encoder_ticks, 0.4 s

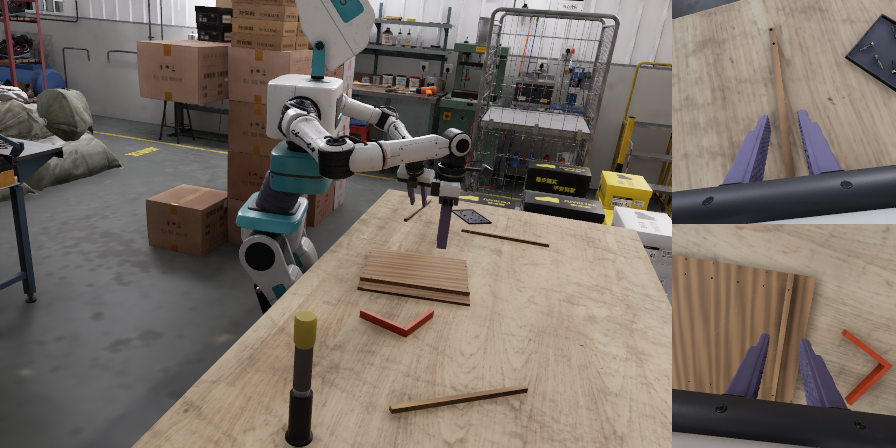R joints 74 66 -67 91 -97 98 29, 472 -413 155, 0 0 -100, -8 -100 0, 38. L joints 72 38 -95 108 51 -104 140, 452 269 42, 19 49 -85, 93 -36 0, 36. Torso joints 339. Base. Camera 295 -1782 678, -7 94 -35, 99 10 7
2891,2794,1286,3088,950,3166,2376,38,2865,2479,972,3271,2631,859,3644,36,339,0,0,2048

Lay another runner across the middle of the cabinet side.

2891,2794,1286,3088,950,3166,2376,38,2859,2477,970,3268,2624,864,3646,36,339,0,0,2048
